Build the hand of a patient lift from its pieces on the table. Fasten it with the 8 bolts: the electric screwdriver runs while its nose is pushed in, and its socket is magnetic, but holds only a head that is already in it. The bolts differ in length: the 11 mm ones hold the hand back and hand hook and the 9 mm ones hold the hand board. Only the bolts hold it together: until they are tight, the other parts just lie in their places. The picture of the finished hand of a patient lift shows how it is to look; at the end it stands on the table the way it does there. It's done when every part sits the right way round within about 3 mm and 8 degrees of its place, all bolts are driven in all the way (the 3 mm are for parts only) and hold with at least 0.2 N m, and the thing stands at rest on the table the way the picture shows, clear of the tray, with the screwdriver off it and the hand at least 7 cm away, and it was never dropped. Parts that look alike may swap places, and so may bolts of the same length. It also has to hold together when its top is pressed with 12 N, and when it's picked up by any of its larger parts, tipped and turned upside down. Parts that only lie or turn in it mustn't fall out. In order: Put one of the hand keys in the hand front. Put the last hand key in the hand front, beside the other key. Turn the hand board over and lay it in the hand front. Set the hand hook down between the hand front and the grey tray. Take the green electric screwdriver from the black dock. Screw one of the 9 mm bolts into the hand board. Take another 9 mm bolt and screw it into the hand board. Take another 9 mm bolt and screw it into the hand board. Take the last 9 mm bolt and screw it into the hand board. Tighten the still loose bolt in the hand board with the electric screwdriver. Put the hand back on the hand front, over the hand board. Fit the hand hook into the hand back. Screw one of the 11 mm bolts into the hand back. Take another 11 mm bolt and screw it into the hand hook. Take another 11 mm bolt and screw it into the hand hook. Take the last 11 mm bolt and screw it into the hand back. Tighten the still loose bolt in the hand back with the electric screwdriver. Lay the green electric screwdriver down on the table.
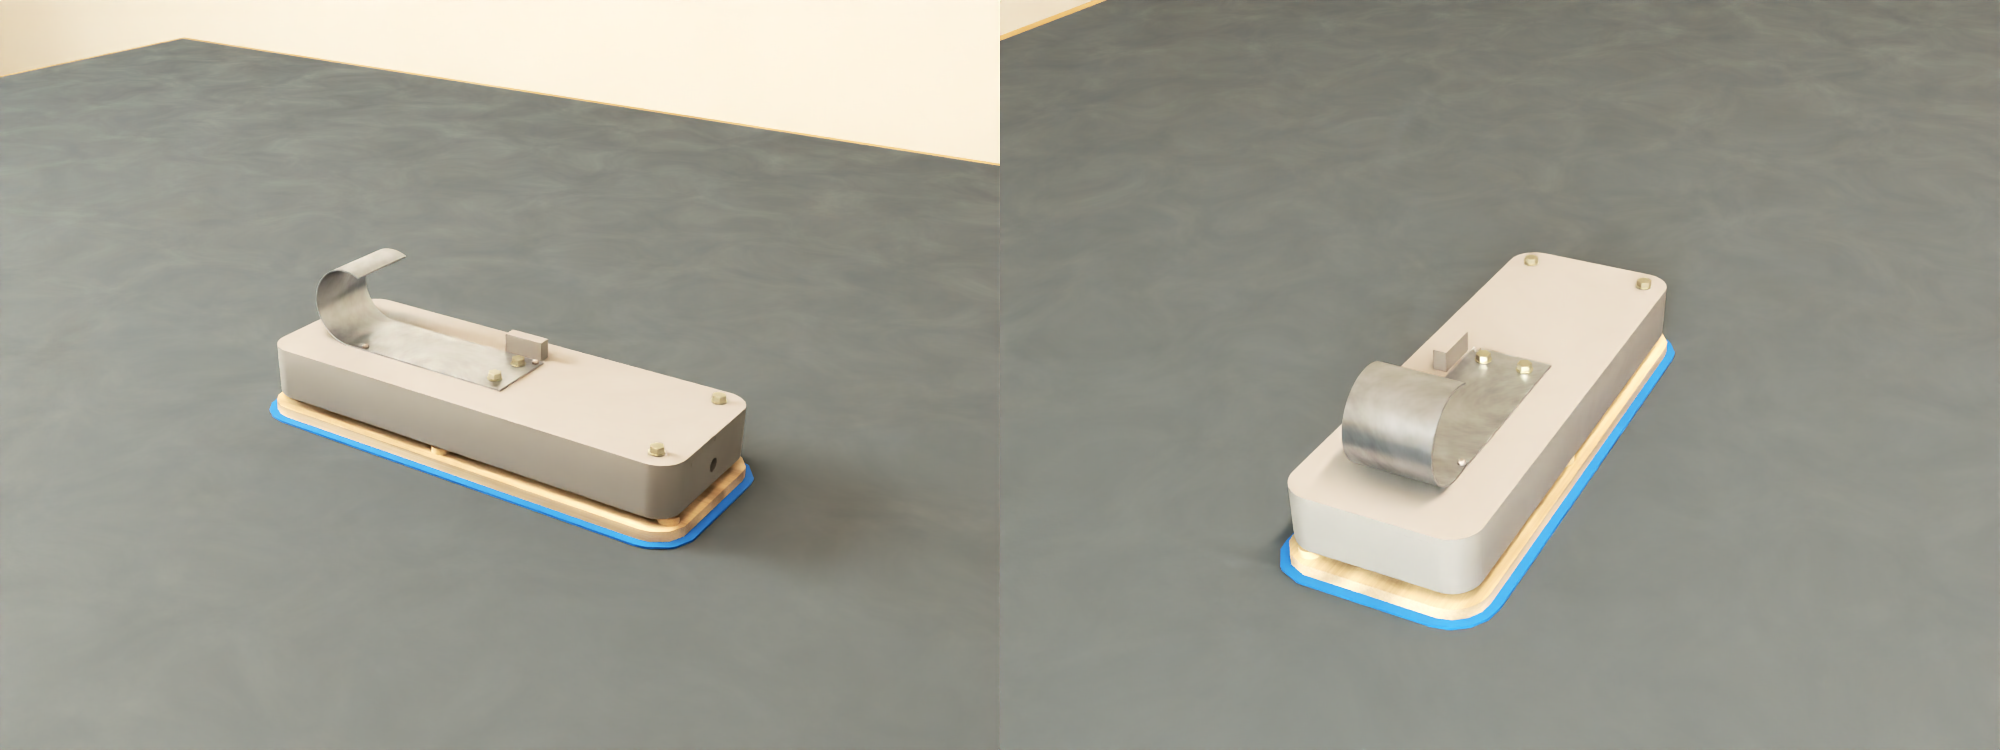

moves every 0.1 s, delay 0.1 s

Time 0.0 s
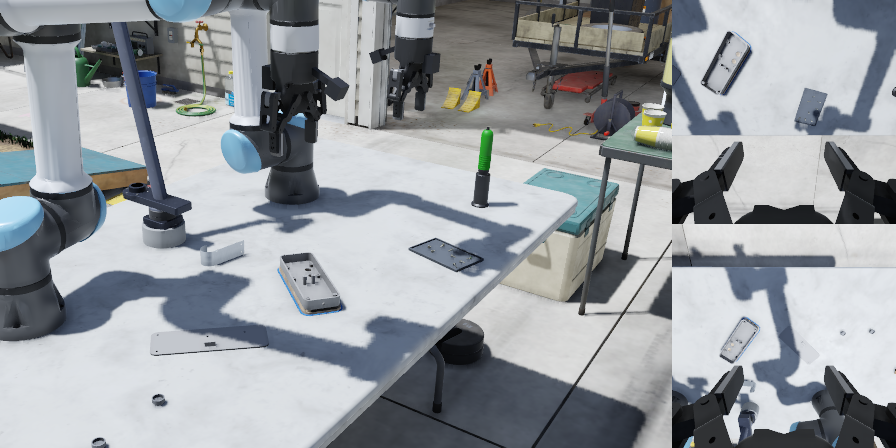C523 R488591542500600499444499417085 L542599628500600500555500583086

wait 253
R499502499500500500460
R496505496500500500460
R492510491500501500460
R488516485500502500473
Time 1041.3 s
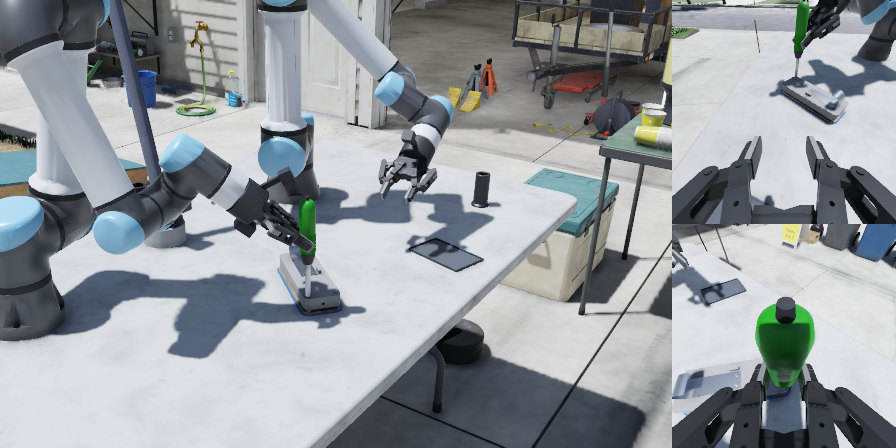C523 R491648574578562510514499401031 L538650642461547421410500544050

hold
hold
R500503500
hold
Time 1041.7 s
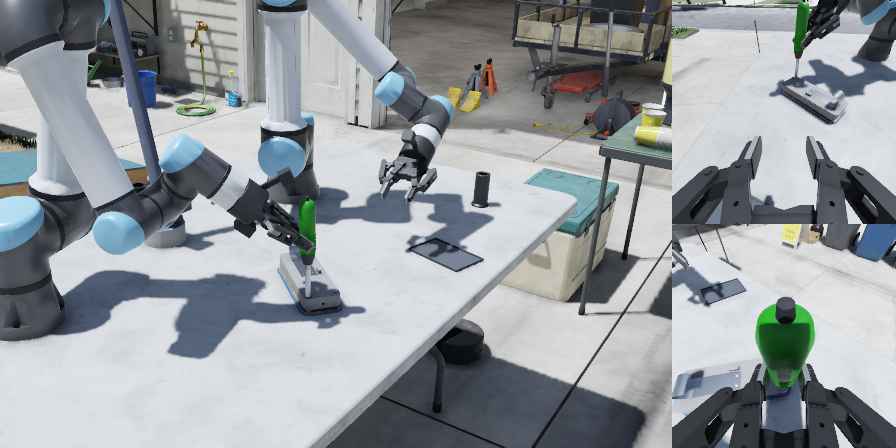C523 R491648574578562510514499401031 L538650642461547421410500544050

hold
R500503501
hold
R500503500
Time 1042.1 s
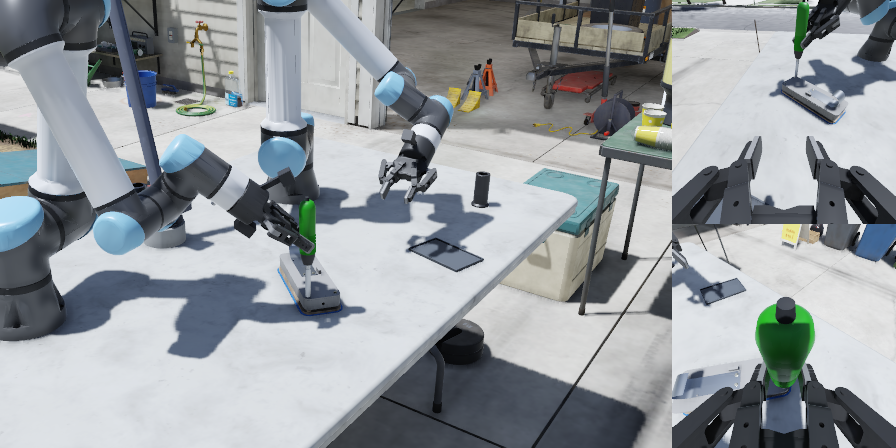C523 R491648574578562510514498401031 L538650642461547421410500544050

hold
hold
hold
hold
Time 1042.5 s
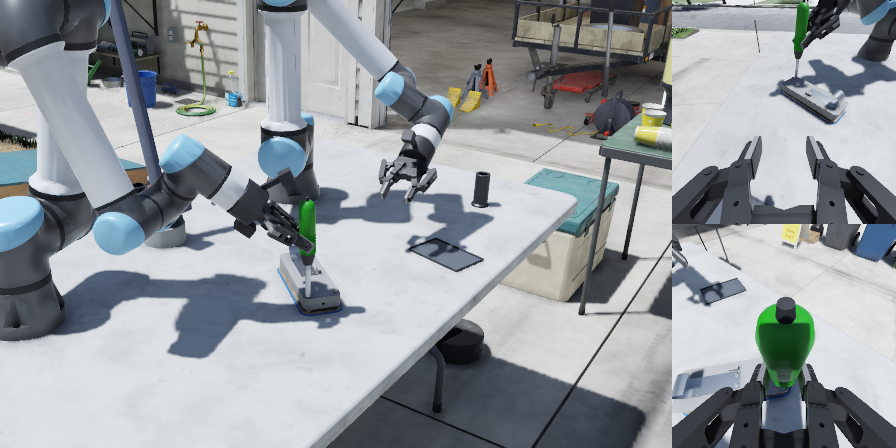C523 R491648574578562510514499401031 L538650642461547421410500544050

hold
hold
hold
hold
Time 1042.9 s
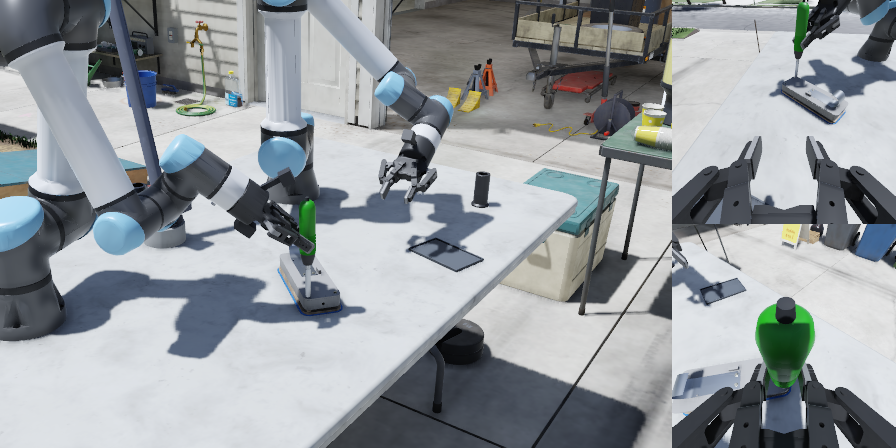C523 R491648574578562510514499401031 L538650642461547421410500544050

R500502500501499501500
R500501500501498501500
R500501500500497500500
R500500501500497500500
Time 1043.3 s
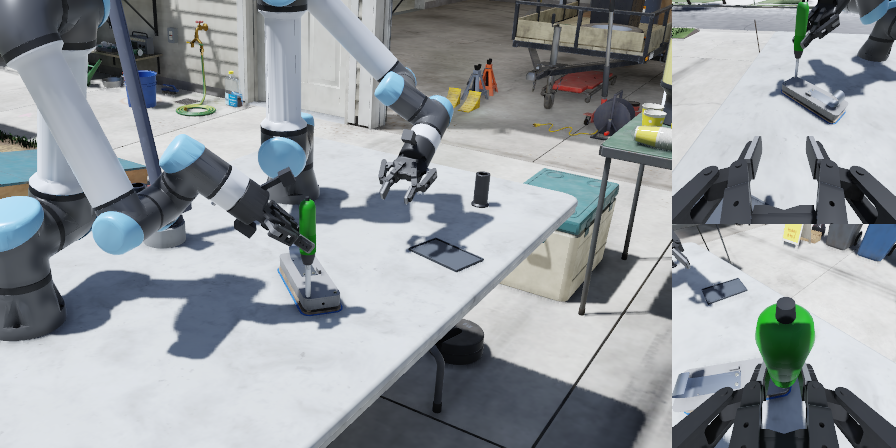C523 R491648574578562511515499401031 L538650642461547421410500544050

R500499501500498500500
R500500500500498500500
R500500500
hold
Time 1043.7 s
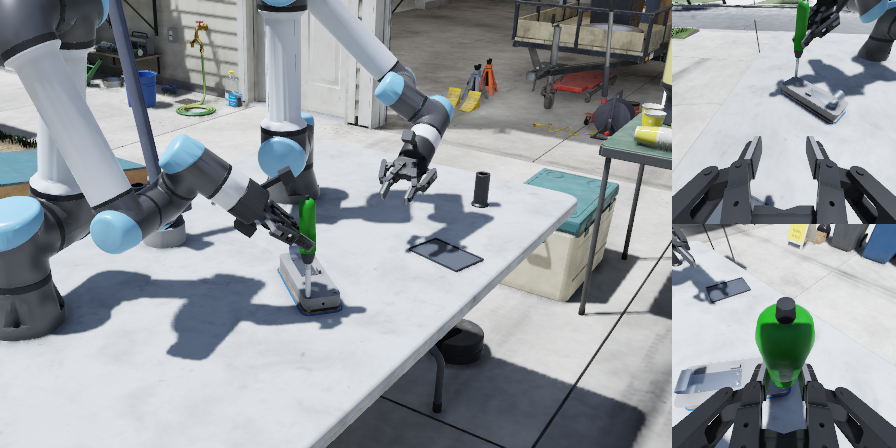C523 R491647574577562514519499402031 L538650642461547421410500544050

hold
hold
hold
hold
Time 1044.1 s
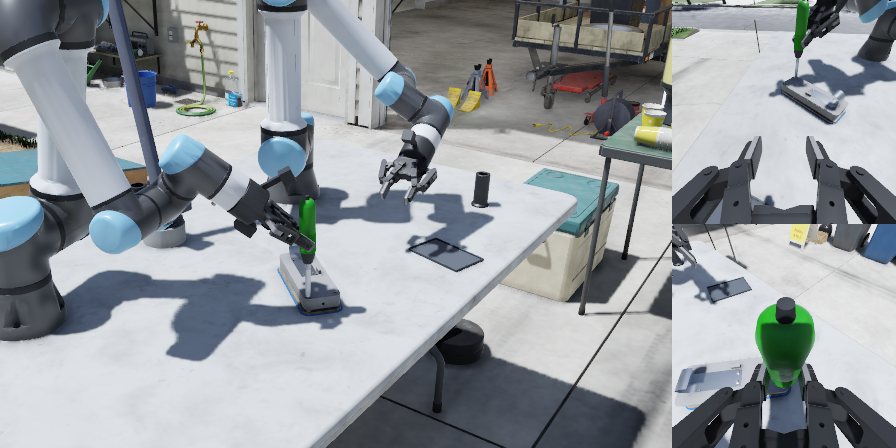C523 R491647574577562514519499402031 L538650642461547421410500544050

hold
hold
hold
hold
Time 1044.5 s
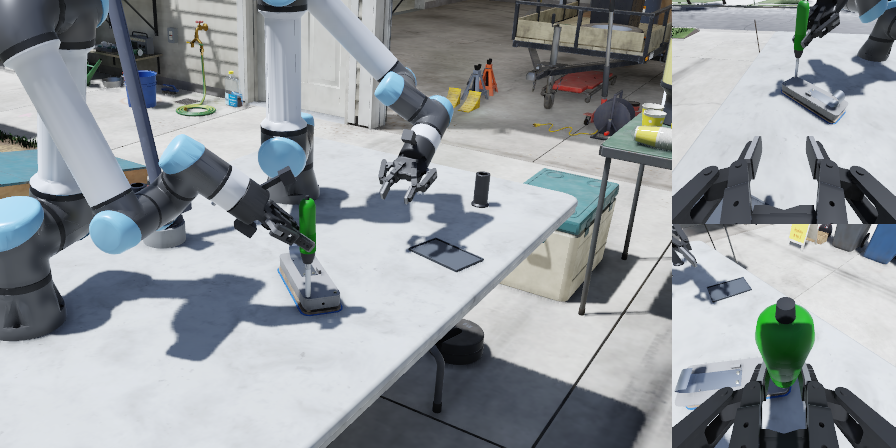C523 R491647574577562514519499402031 L538650642461547421410500544050

hold
R499500501
hold
hold
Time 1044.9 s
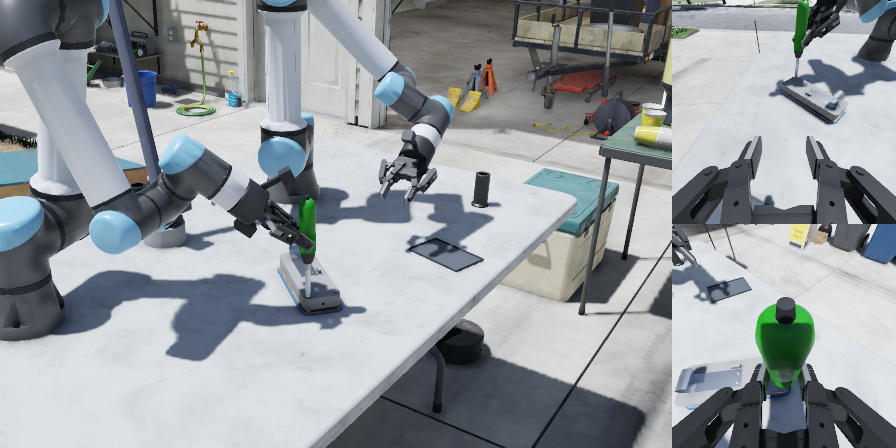C523 R491647574577562514519498402031 L538650642461547421410500544050

R499499501
R499498501
R499497500
R499496500
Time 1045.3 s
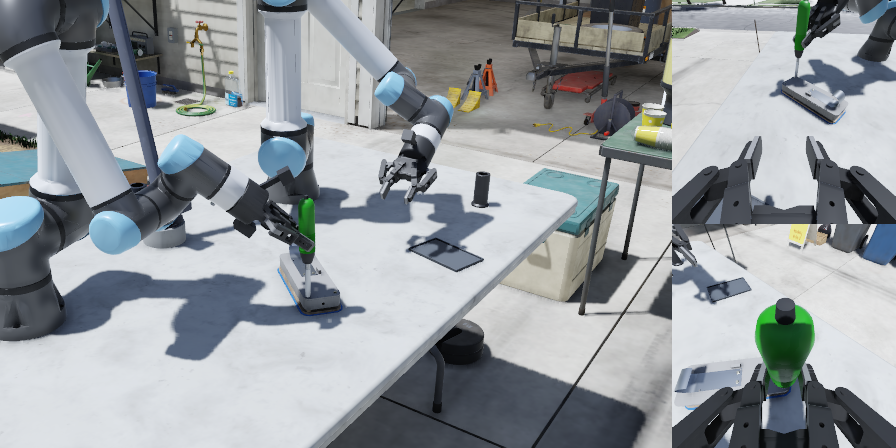C523 R491647574578562513519498402031 L538650642461547421410500544050

R499495500501500501500
R500494500
R500494500
R500496500
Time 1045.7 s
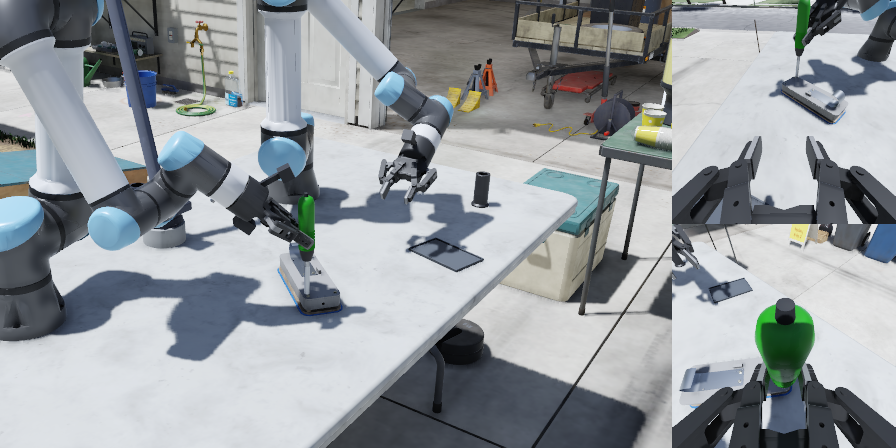C523 R491646574577562514519499402031 L538650642461547421410500544050

R500497500
hold
hold
hold
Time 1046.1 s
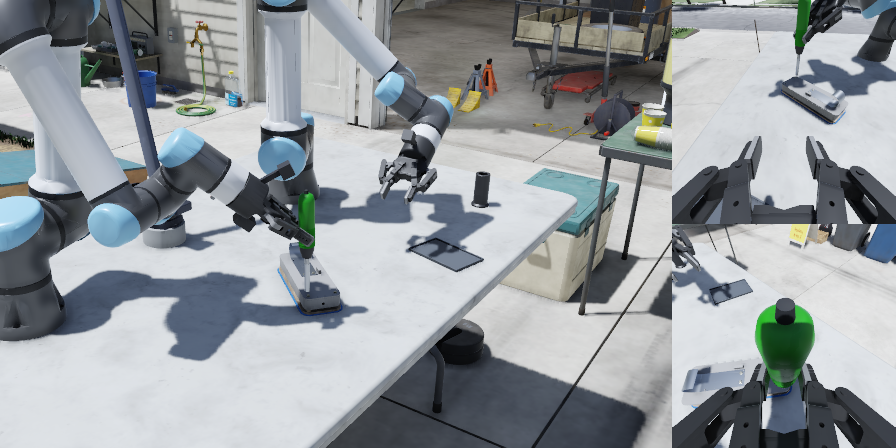C523 R491644574577562514519499402031 L538650642461547421410500544050

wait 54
R500497500
R500493500
R499489498500500501500
R498486495499500504500
R496487491499500508500
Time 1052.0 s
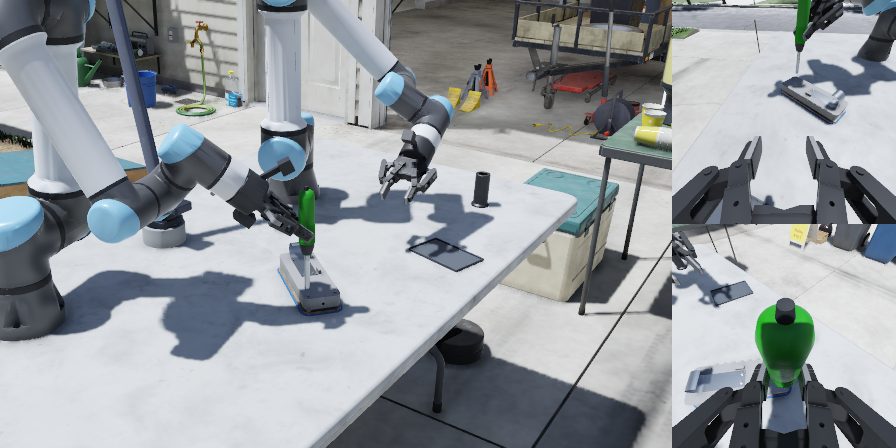C523 R491642574577563514519499402031 L538650642461547421410500544050

R493492487498501513500
R491497484497501516500
R491501481497501517500
R491505480497501518500
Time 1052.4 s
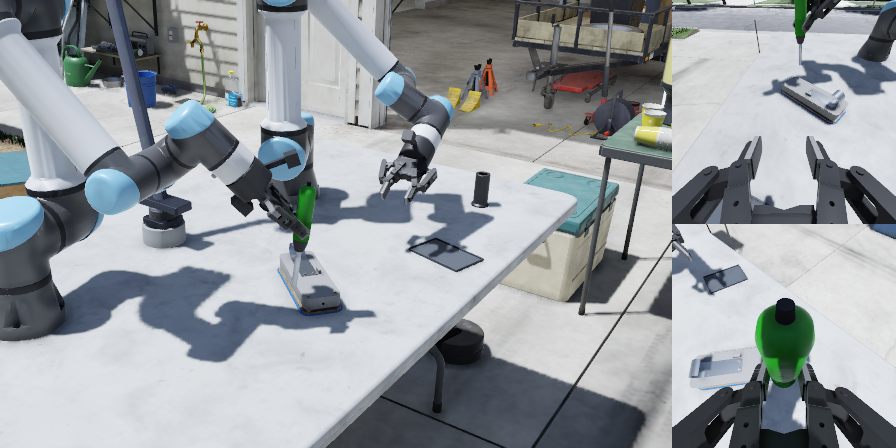C523 R488639567562577512519500402031 L538650642461547421410500544050

R490508481497501519500
R490510483497501519500
R491511483497501519500
R492513483497501519500
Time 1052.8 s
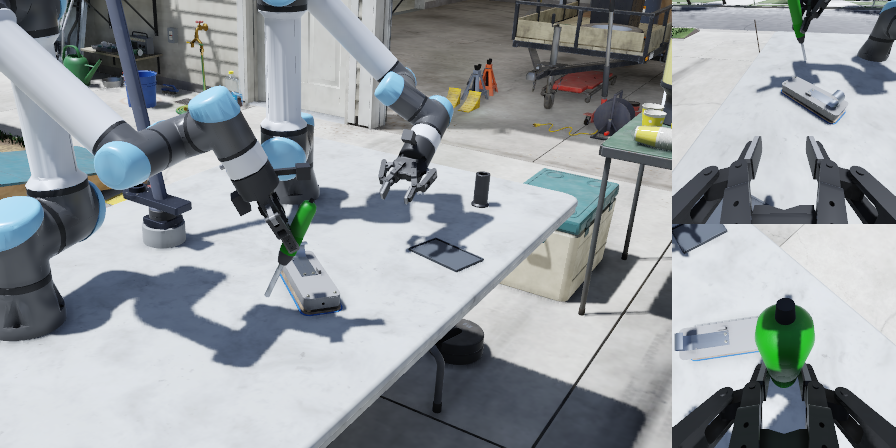C523 R484643560541591508517501401031 L538650642461547421410500544050

R492513484497501519500
R492514484497501519500
R493514483497501519500
R493514484497501519500
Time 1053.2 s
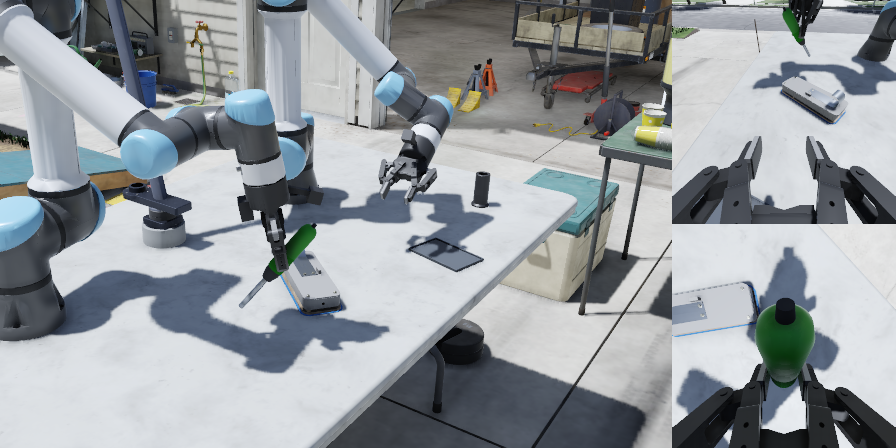C523 R481648552514599503516501401031 L538650642461548421410500544050

R493515485497501519500
R493516485497501519500
R493517486497500519500
R494517487497500519500
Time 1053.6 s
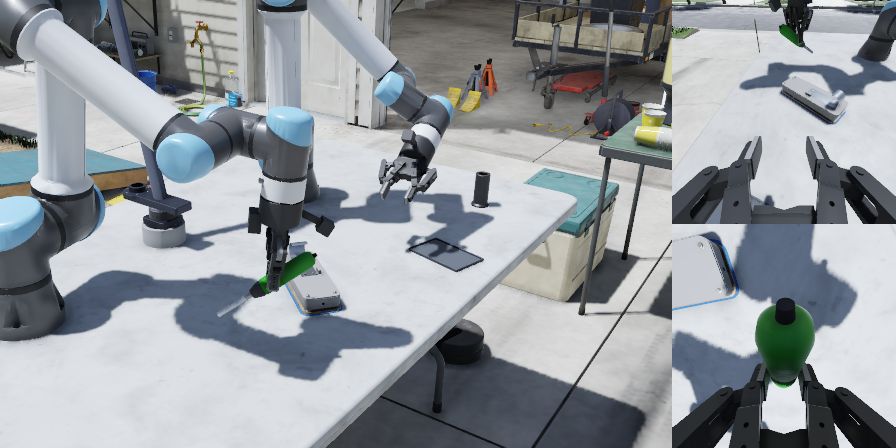C523 R477656545482598499514501401031 L538650642461548421410500544050

R494517488497501519500
R494518488497501519500
R495518488497501518500
R496521489497501517500
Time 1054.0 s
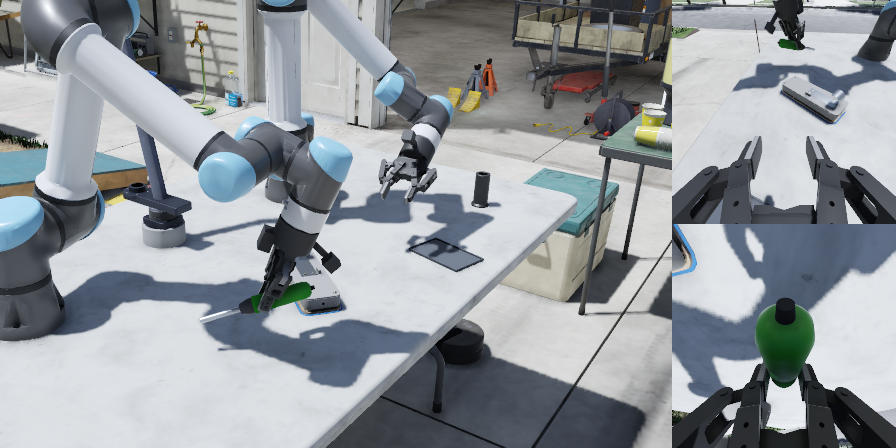C523 R474662540458591495513500401031 L538650642461548421410500544050

R497524491498500514500
R497525494498500510500
R499523496499500505500
R500520498
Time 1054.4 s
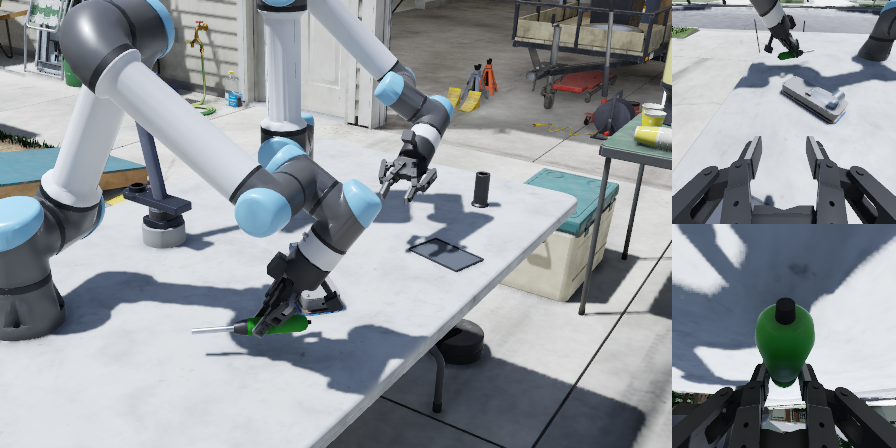C523 R473673536440580493512500401031 L538650642461548421410500544050

R500514499500500500500
R500509500
R500505500
R500503500
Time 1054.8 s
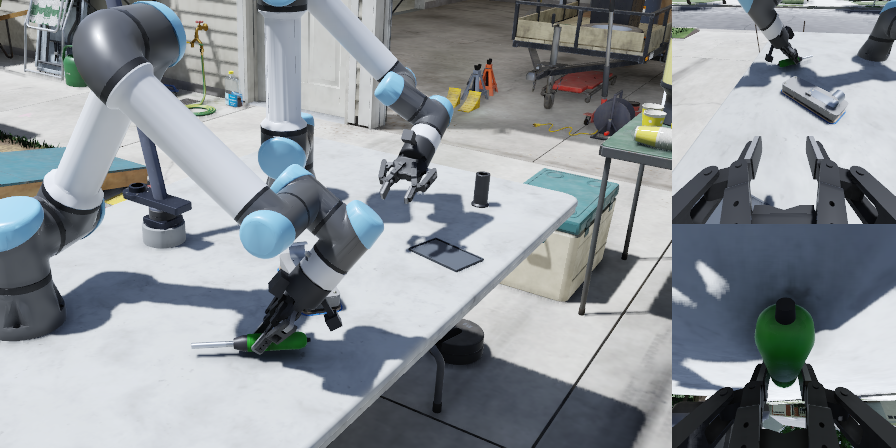C523 R473680535439579492512500401031 L538650642461547421410500544050

R500502500
hold
hold
R500500500500500500519
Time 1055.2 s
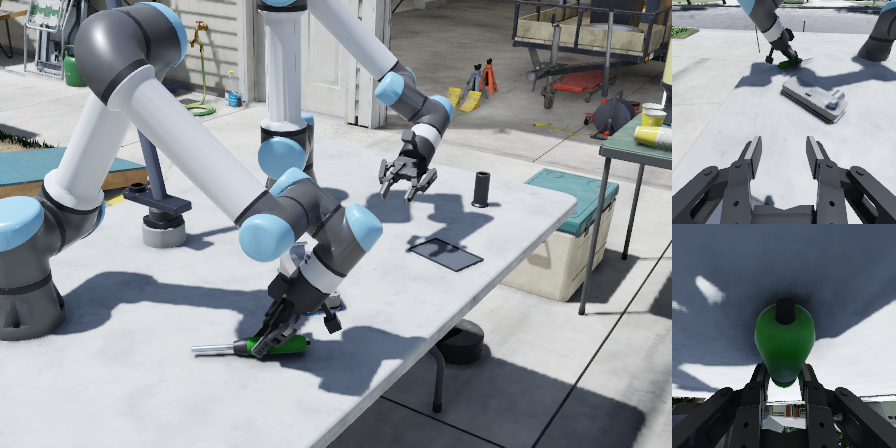C523 R473681535439579492512500401031 L538650642461547421410500544050

hold
hold
hold
R500499500
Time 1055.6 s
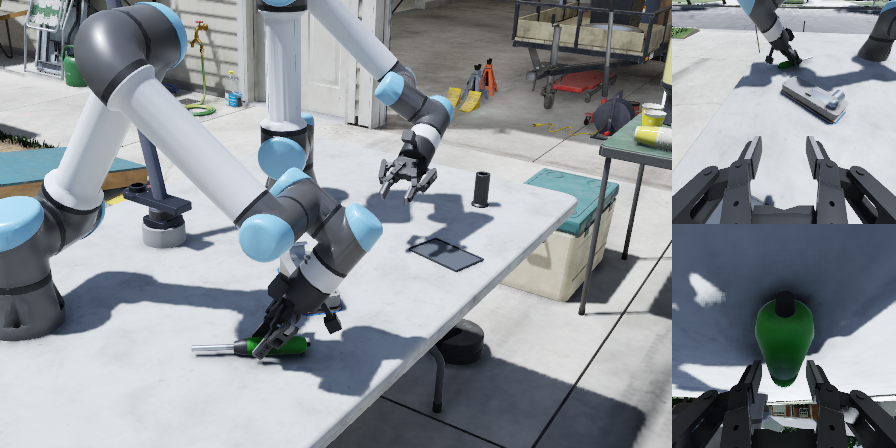C523 R473681535439579492512500401051 L538650642461547421410500544050

R500496500
R500492500
R500487500
R500482499
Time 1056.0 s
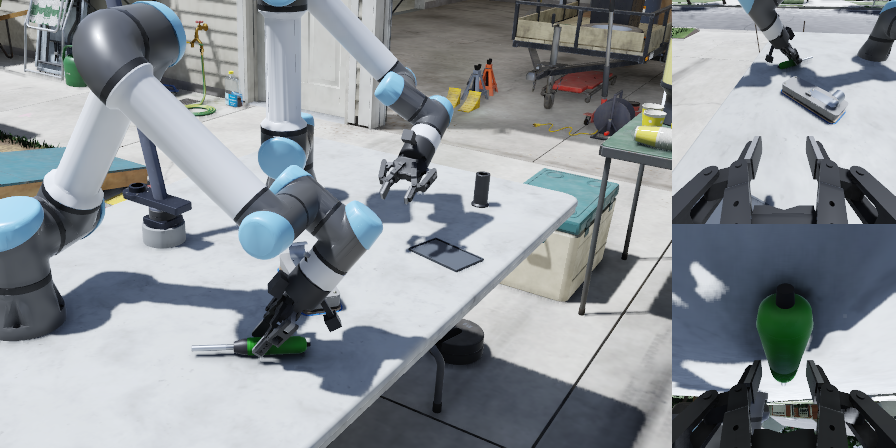C523 R472679535439579492512500401051 L538650642461547421410500544050

R498478499
R496474497500500501510
R493471495
R490469494
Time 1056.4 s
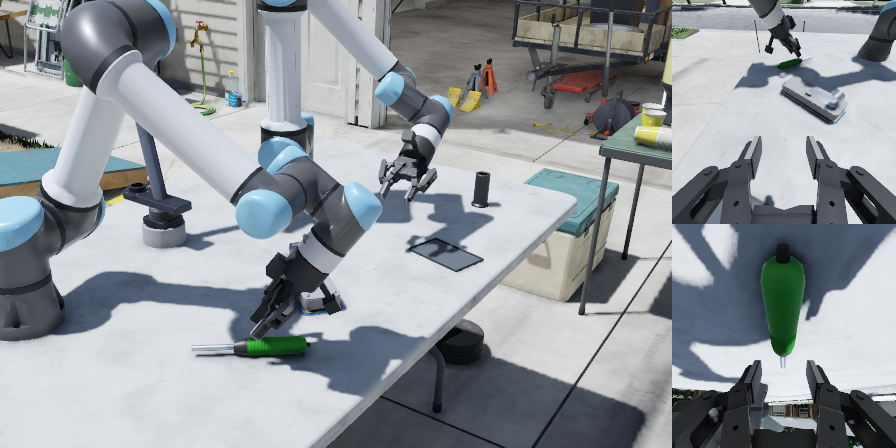C523 R472670535439579492512499401058 L538650642461547421410500544050

R487468492
R485468490
R485473491
R488479493
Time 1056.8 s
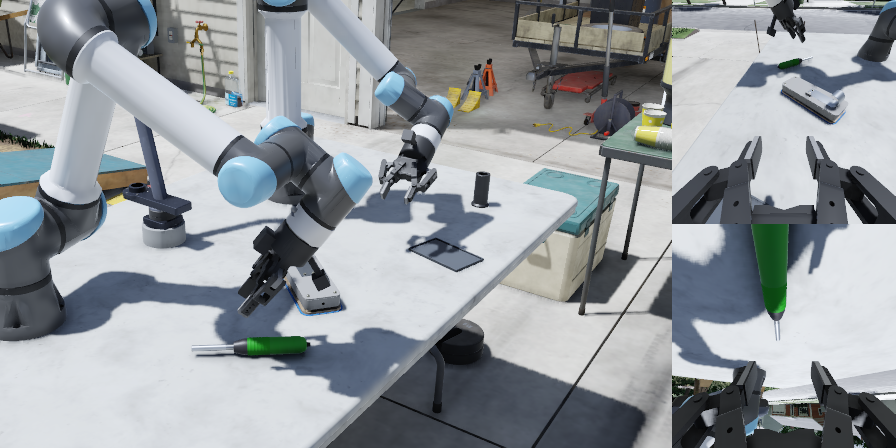C523 R466656531439579492512499401061 L538650642461547421410500544050

R492486495
R495491497
hold
hold
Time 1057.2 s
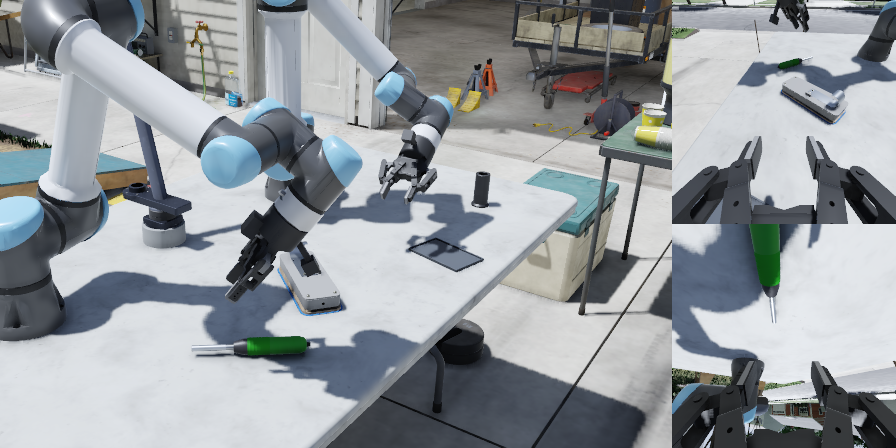C523 R462648529439579492512500401061 L538650642461547421410500544050

hold
hold
hold
hold
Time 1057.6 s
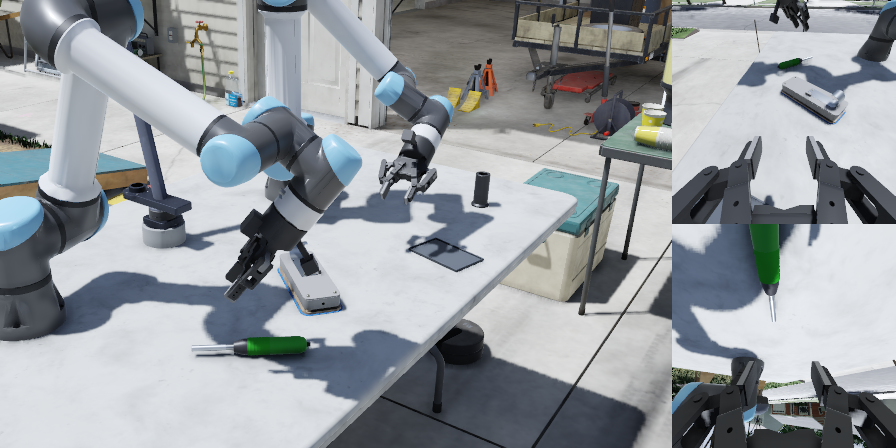C523 R462649529438578492512500401061 L538650642461547421410500544050

hold
hold
hold
hold
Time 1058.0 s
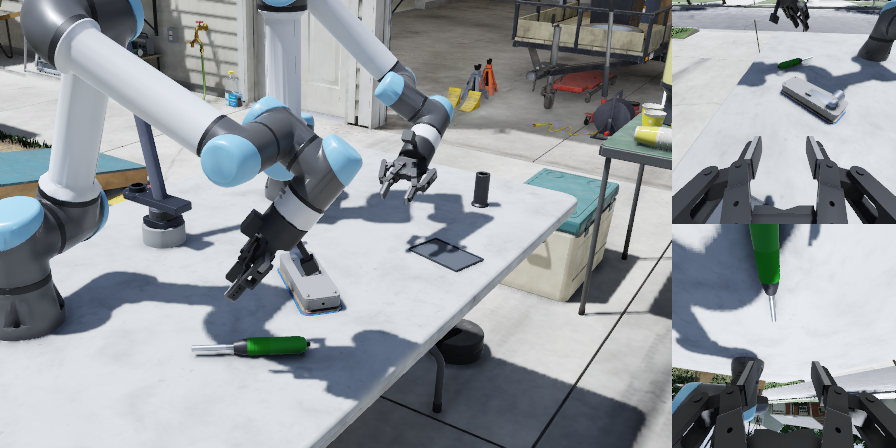C523 R462649529438578492512500401061 L538650642461547421410500544050

hold
hold
hold
hold
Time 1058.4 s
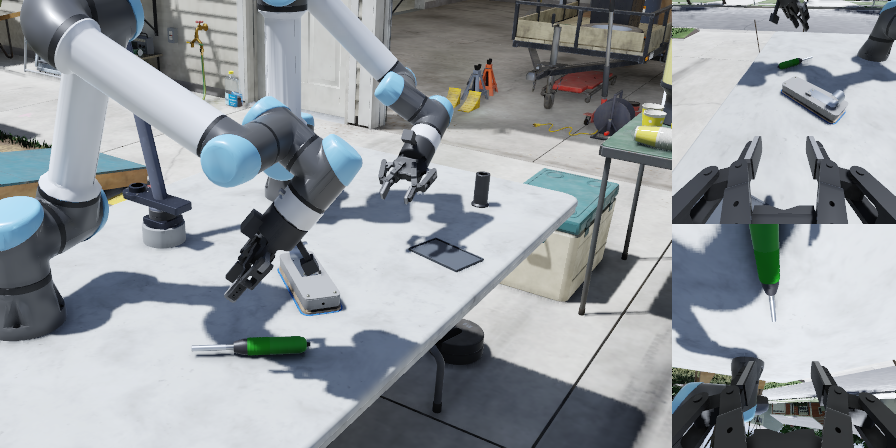C523 R462649529438578492512500401061 L538650642461547421410500544050

done
